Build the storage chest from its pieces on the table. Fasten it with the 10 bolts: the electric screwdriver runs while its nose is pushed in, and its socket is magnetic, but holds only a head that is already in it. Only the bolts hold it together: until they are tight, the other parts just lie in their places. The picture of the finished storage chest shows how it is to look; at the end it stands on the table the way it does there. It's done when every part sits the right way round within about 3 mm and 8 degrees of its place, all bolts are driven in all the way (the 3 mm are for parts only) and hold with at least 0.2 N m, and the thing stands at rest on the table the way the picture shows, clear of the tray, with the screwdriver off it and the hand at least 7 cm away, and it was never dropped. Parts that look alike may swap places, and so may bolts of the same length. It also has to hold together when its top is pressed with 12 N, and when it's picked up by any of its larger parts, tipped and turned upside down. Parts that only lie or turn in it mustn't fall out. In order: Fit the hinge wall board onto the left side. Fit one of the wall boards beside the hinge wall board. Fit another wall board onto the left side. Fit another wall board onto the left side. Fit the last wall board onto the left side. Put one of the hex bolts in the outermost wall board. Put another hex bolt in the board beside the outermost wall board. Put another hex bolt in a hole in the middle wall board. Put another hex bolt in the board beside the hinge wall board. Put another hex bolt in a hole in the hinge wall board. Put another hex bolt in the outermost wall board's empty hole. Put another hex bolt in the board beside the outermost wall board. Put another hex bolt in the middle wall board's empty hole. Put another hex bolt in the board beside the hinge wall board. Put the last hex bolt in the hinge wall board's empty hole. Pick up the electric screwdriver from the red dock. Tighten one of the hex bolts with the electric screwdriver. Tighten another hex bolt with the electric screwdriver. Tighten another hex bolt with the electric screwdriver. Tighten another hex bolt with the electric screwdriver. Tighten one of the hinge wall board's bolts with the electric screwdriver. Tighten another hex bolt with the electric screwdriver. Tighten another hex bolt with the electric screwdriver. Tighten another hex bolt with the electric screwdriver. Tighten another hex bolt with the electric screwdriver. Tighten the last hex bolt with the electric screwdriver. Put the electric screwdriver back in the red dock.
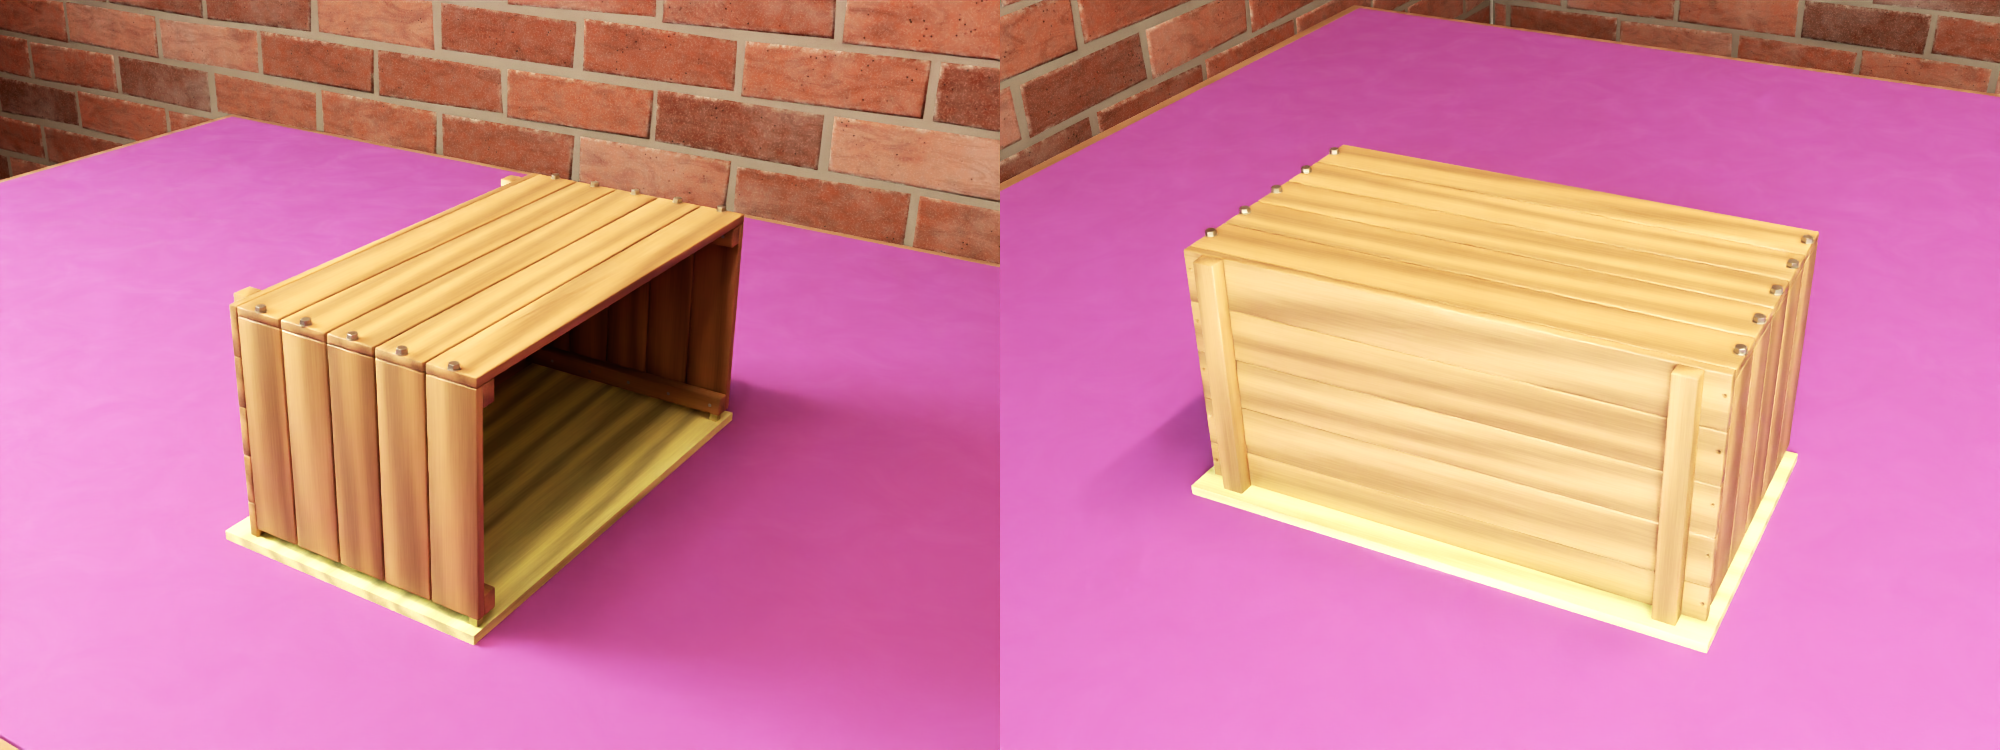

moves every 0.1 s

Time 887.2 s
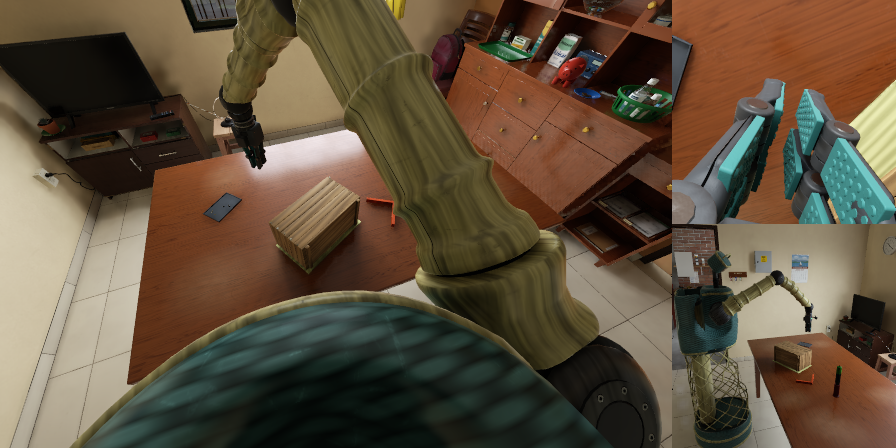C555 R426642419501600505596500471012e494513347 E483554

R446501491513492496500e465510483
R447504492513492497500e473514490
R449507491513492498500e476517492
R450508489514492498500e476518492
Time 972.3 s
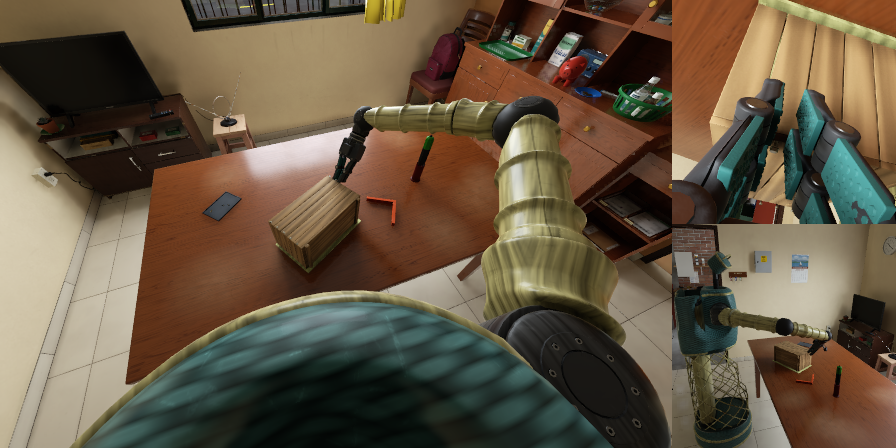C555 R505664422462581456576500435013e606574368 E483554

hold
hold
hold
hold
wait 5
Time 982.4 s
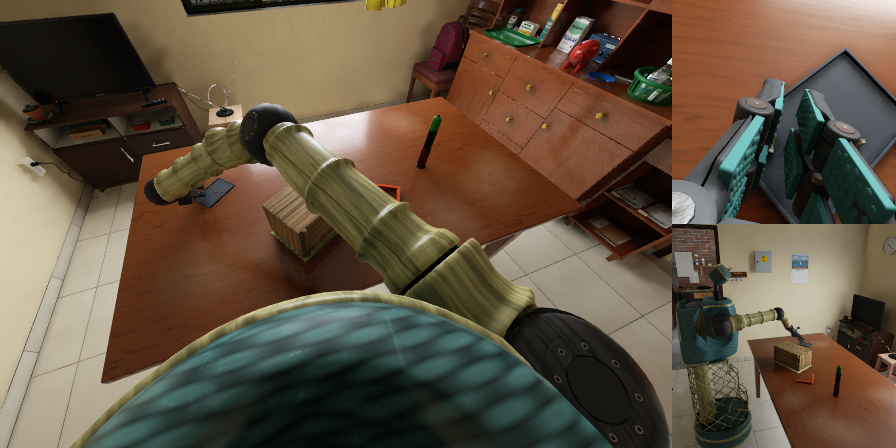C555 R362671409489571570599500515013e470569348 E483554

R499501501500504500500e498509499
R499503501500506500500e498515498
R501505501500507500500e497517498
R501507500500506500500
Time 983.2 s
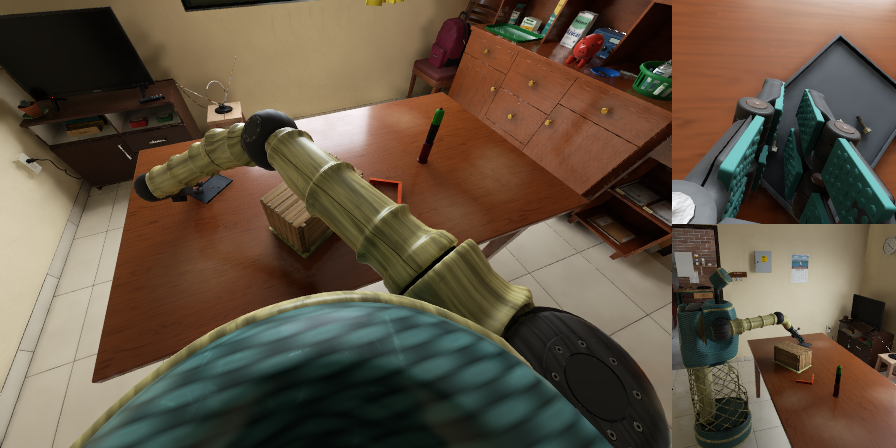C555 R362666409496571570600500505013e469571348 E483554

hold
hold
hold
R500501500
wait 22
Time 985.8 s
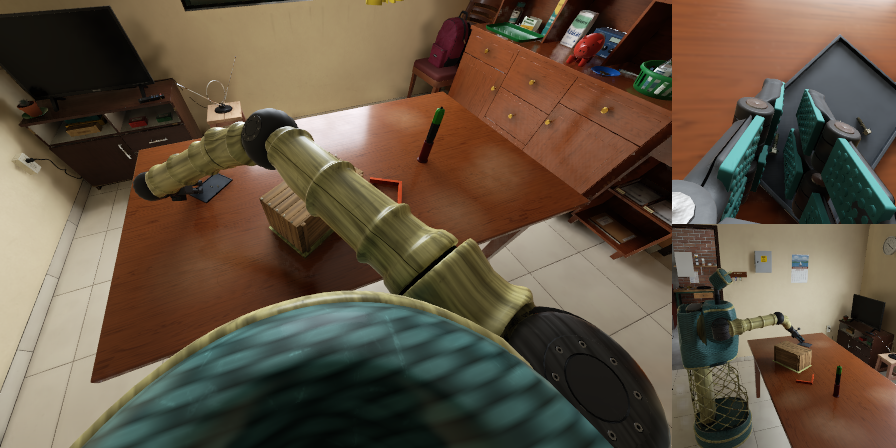C555 R362666410496571570600500505013e470571348 E483554

R500501500500500500493
R500501500500500500493
R500501500500500500489
hold
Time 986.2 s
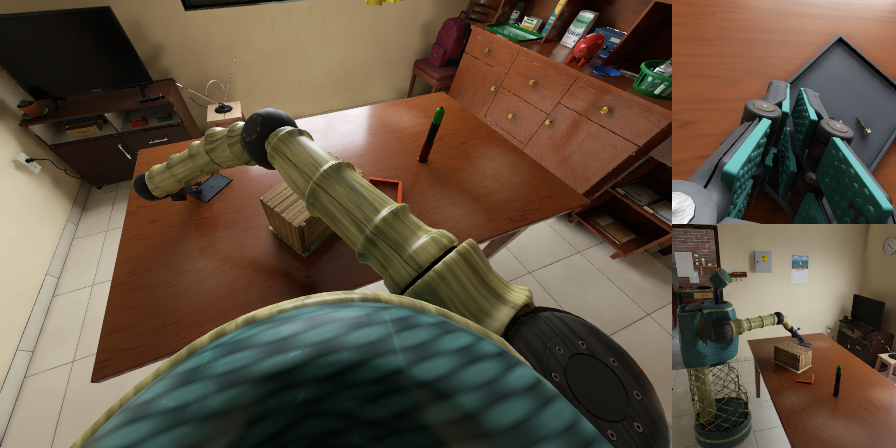C555 R362666410496571570600500505006e470571348 E483554

hold
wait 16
R500499500
R501495500
R504488501498501500500
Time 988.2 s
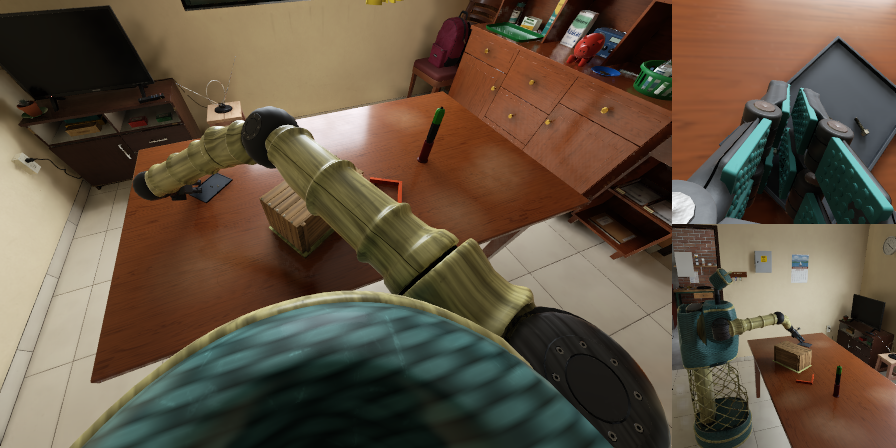C555 R363665409497571570600500505006e470570348 E483554

R509479502496503500500
R515471503493504500500
R520465502491505500500e523476515
R525460503489506500500
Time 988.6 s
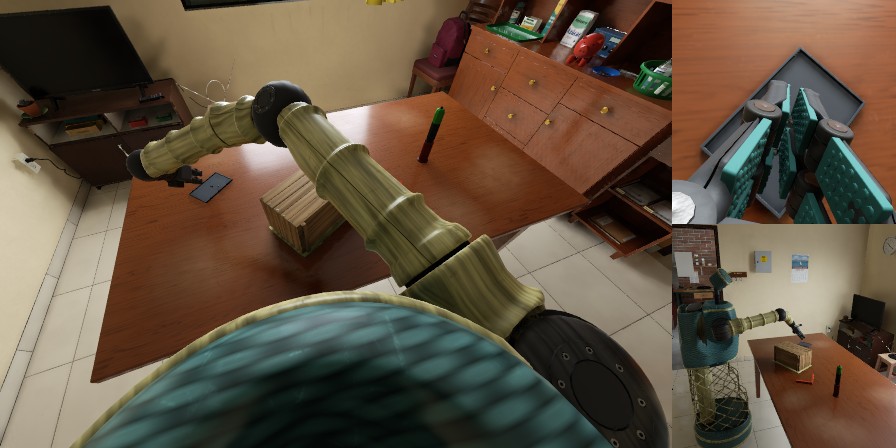C555 R368654410500577564600501500006e477561352 E484554

R531458504488506500500
R534457505488506500500e537472519
R535460504487507501500
R536462505487507501500
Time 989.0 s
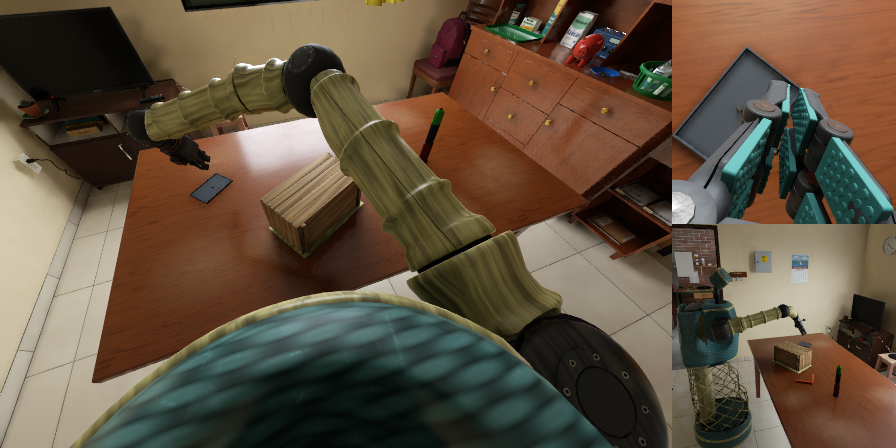C555 R384635412504588547599501489006e492550360 E483554

R538462505487507501500e540481514
R540461505487507501500
R542465505487507502500e543486513
R543468505488506502500
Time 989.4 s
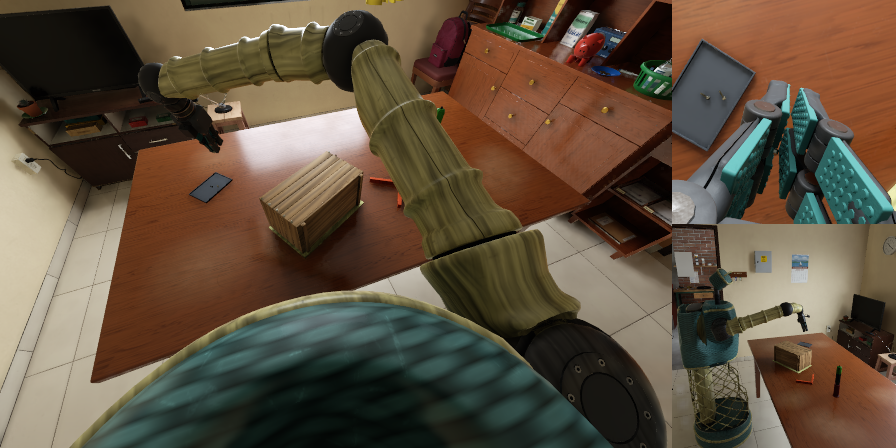C555 R399620414505594533598501481006e510540366 E483554

R547474504487506502500e547491512
R549477504487507503500
R550483504488507503500e551499511
R550488503488506503500
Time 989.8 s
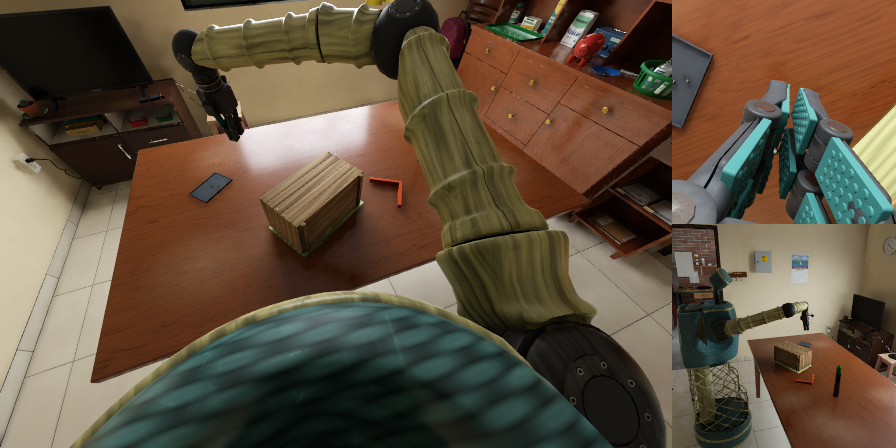C555 R422610416503599513596501471006e531537371 E483554

R550494502488506503500e550506508
R551497503488507503500
R552499503488507504500e552510505
R553500503488506504500
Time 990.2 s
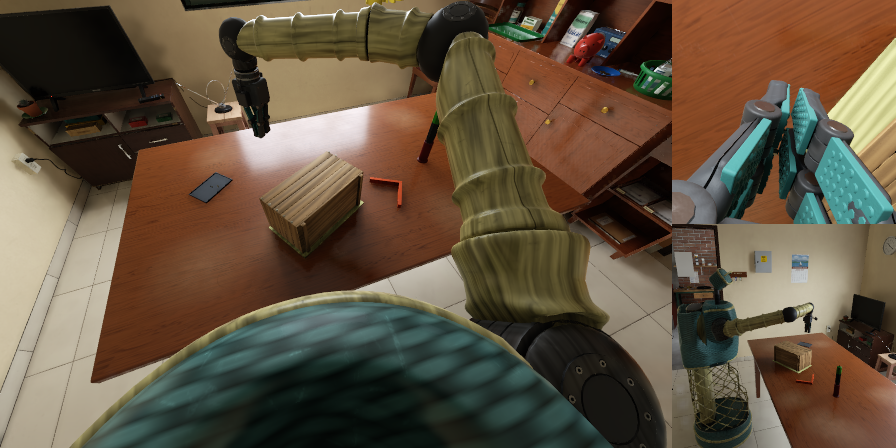C555 R444608417497600497592501462006e553540374 E484554

R554504504488506504500e553514501
R554507505489506505500
R554510506489506505500e551519497
R553511504489506505500
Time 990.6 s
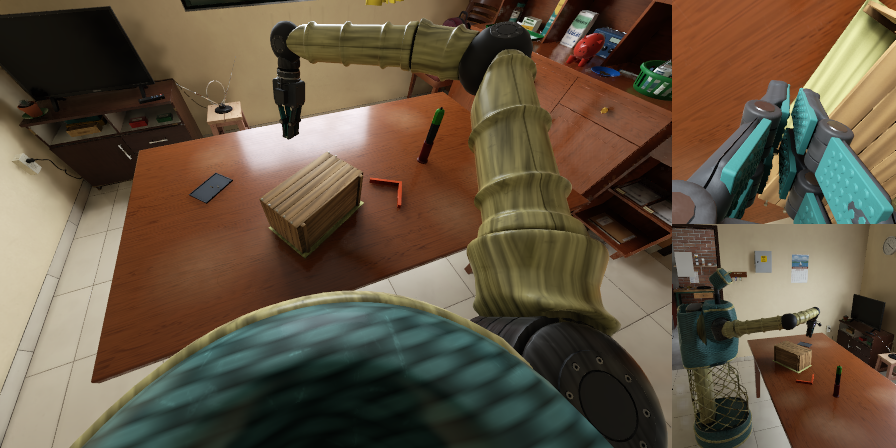C555 R466611420489598481589501453006e576546374 E483554

R552512502489507505500e549521492
R552514500489506506500
R551516500490506506500e546521489
R550515502490506506500
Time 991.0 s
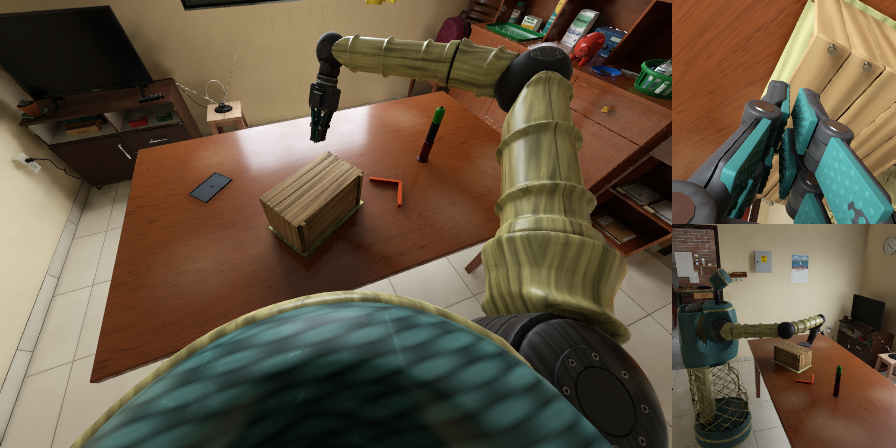C555 R486616420480593470584501446006e597553369 E483554

R548518502490506506500e540522487
R544519501491506506500
R540519500492505506500
R534516499493504505500e526518488
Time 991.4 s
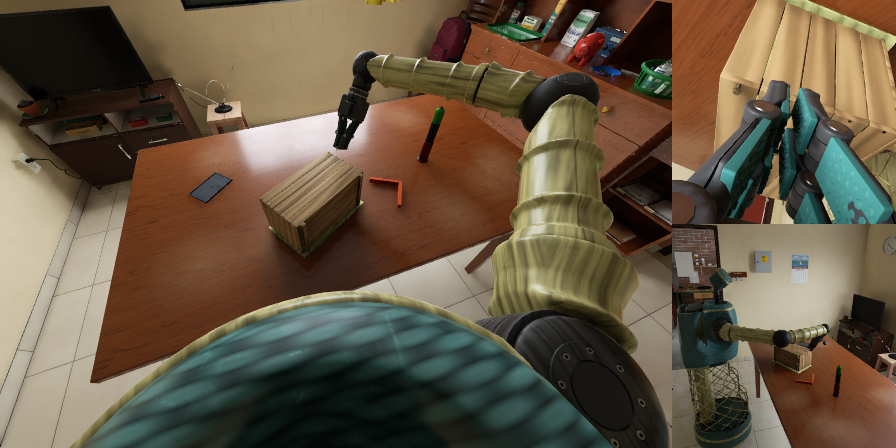C555 R505624421468586460579501439006e613562364 E483554

R527514499494503504500
R518511499496503503500
R511509499
R504507497499501500500
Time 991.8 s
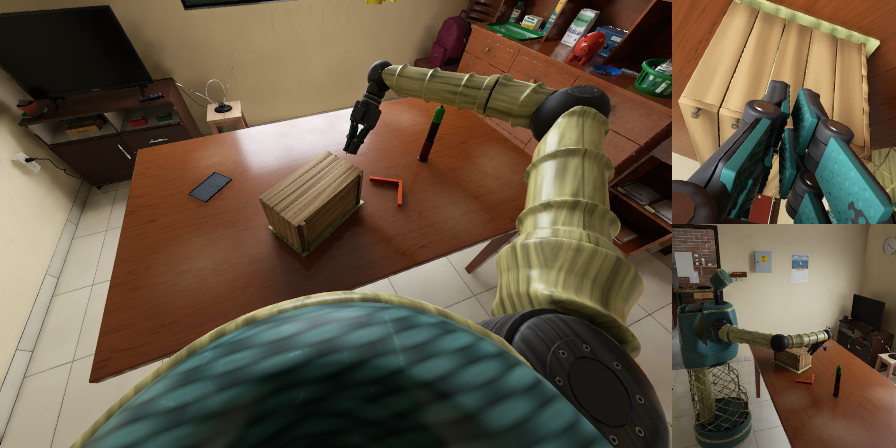C555 R514629420462582456576501436006e619566360 E483554

R500505497499500500500
hold
hold
hold
hold
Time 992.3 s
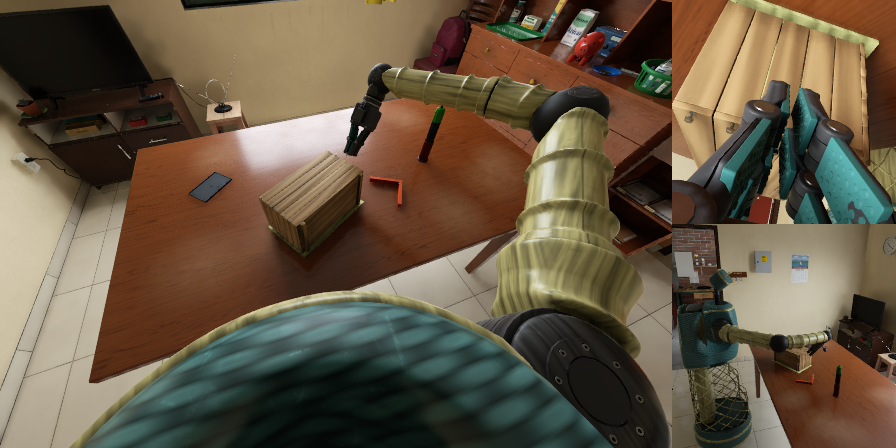C555 R515630420462581456577500436006e620566360 E483554

hold
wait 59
R499500499
R498500498
R496500496
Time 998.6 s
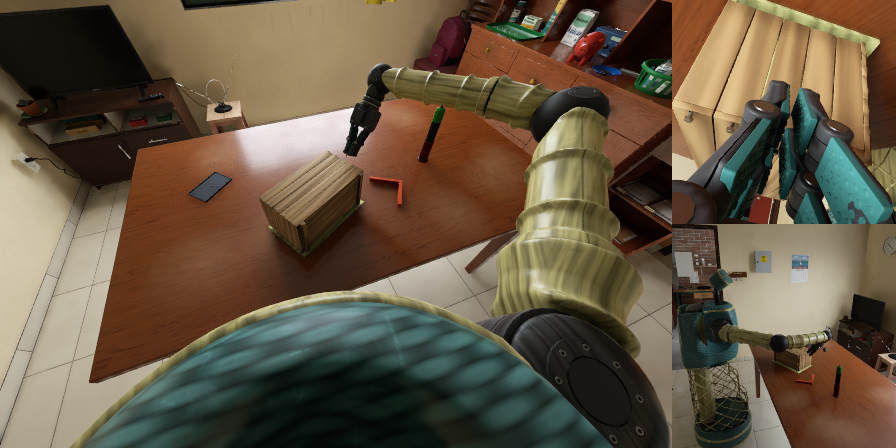C555 R514630419462581456576500436006e620566360 E483554

R494501494
R494502494
R495502495
R496502496
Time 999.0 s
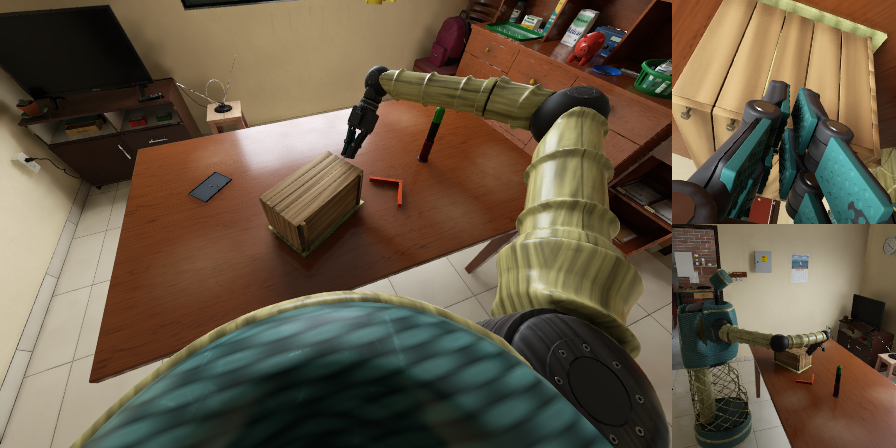C555 R512631417462581456577500436006e620566360 E483554

R497502498
R498502499
R499502500
hold
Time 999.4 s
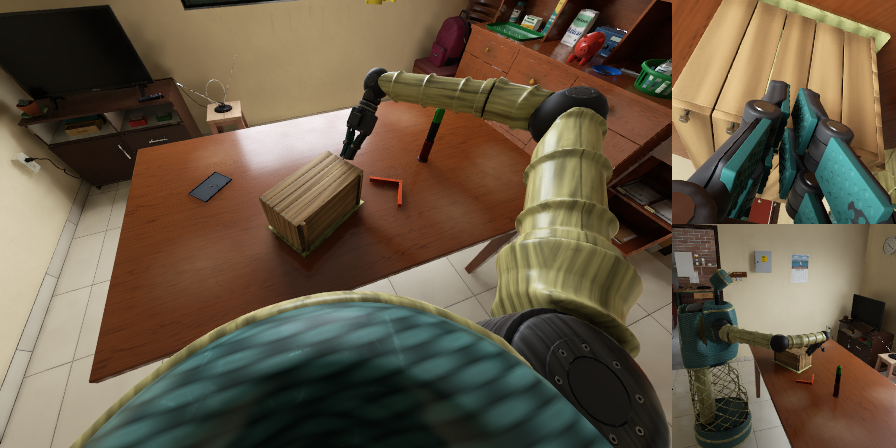C555 R511632417462581456577500436006e619567361 E483554

hold
hold
hold
hold
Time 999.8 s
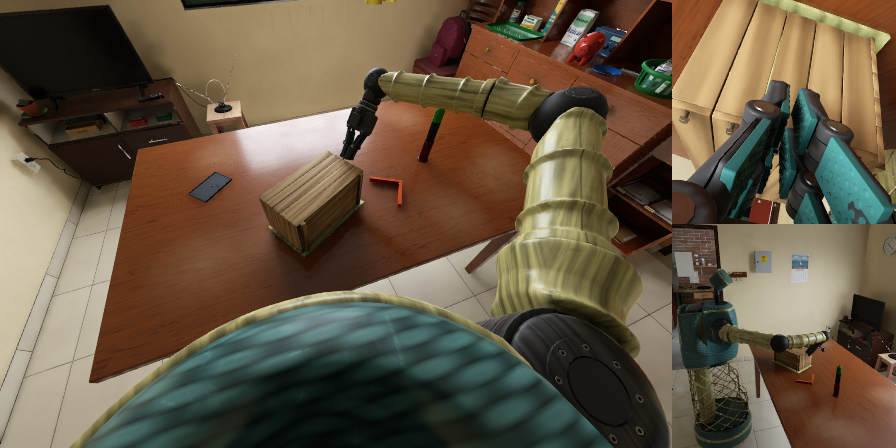C555 R511632417462581456577500436006e619567361 E483554

hold
hold
hold
hold
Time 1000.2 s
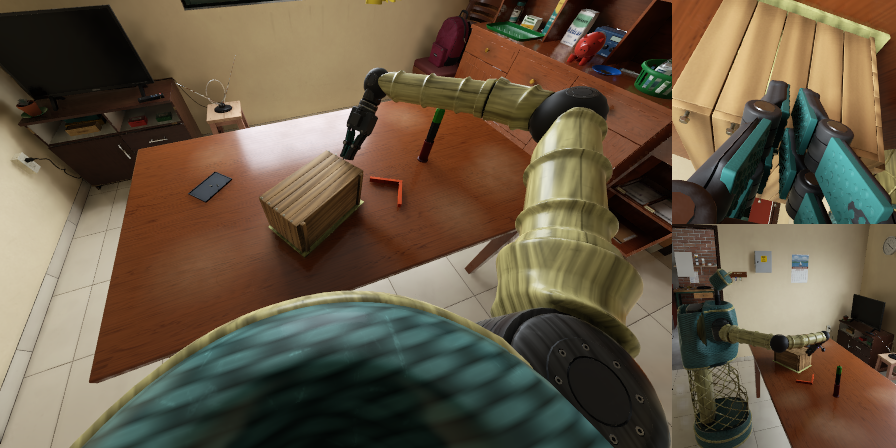C555 R511632417462581456577500436006e619567361 E483554

hold
hold
hold
hold
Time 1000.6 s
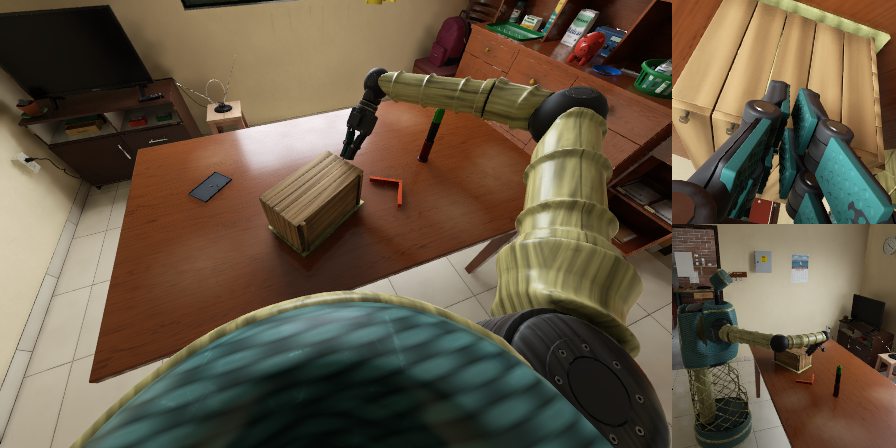C555 R511632417462581456577500436006e619567361 E483554

hold
hold
hold
hold
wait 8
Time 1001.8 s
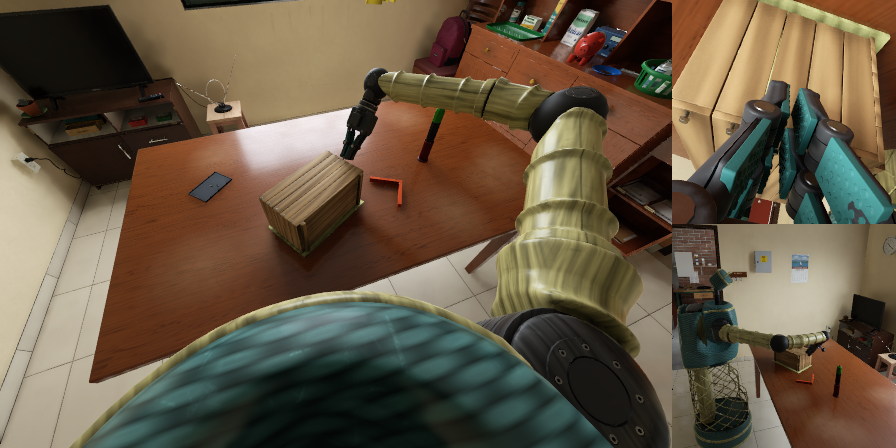C555 R511632417462581456577500436006e619567361 E483554

hold
R500501500
hold
R499501500
R499502500
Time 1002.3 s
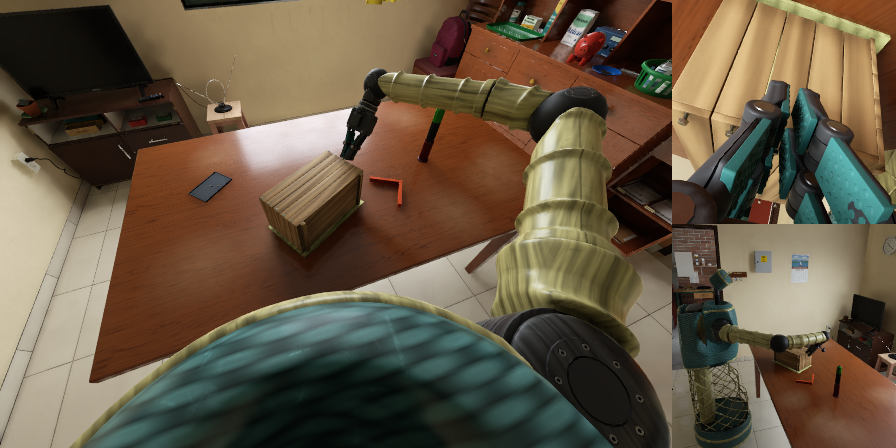C555 R511632417462581455577500436006e619567361 E483554

hold
R499501500500501500514
R499500500500501500507
R499500500500500500500
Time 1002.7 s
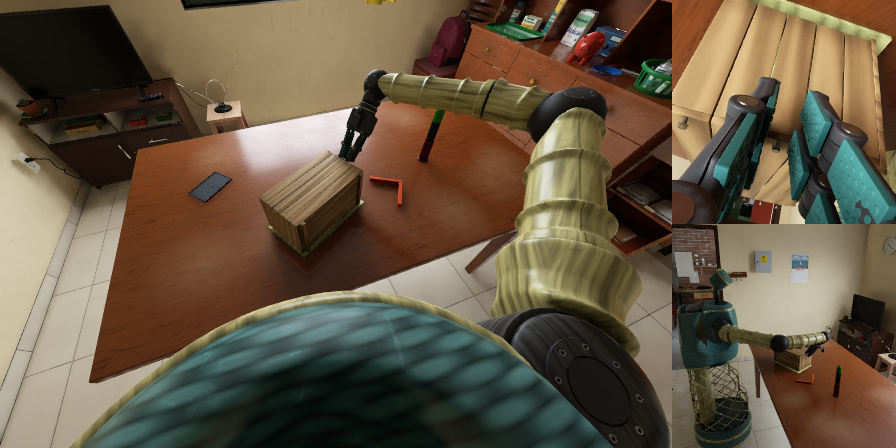C555 R511633417462581456576500435020e619567361 E483554

hold
hold
hold
hold
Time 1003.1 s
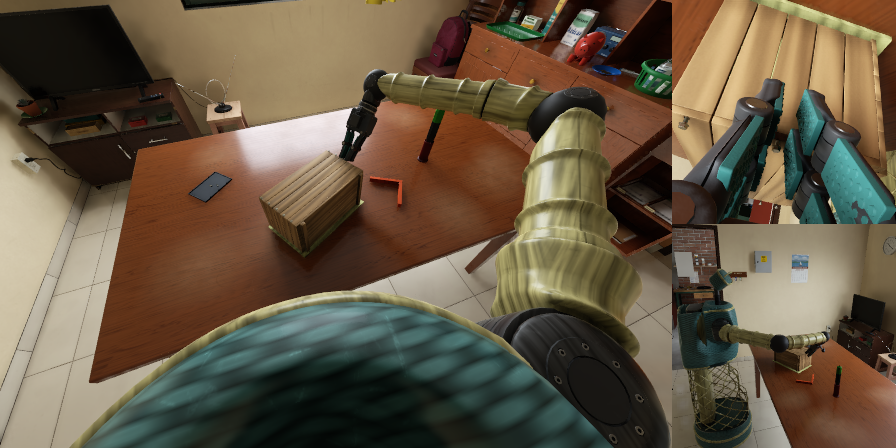C555 R511633417462581456576500435013e619567361 E483554

hold
hold
hold
hold
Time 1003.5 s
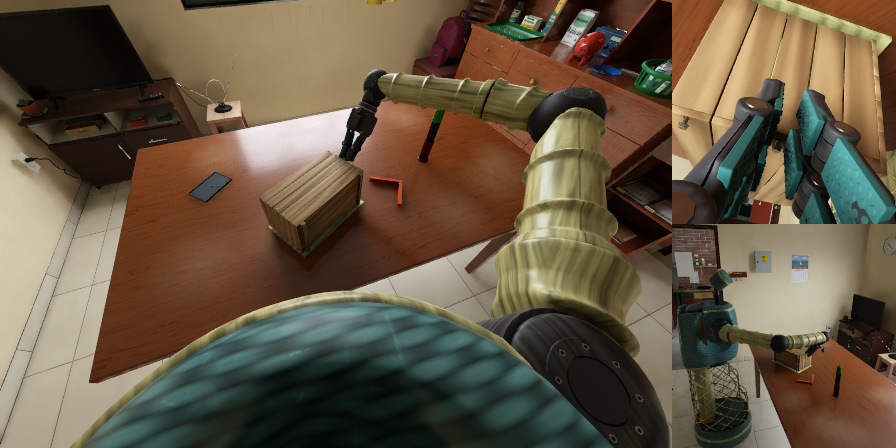C555 R511633417462581456576500435013e619567361 E483554

hold
hold
hold
hold
